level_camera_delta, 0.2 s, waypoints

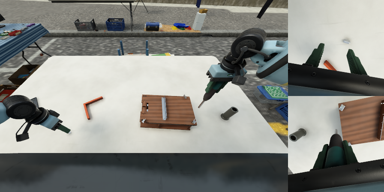R 315 354 316, 1 100 -1, -100 1 0, 32. L -417 519 196, 13 99 -1, -93 12 35, 56. Base. Camera 611, 0 78 62, 100 0 0

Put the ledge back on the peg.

R500499500500500500468 L470508489502527510500 B500500500
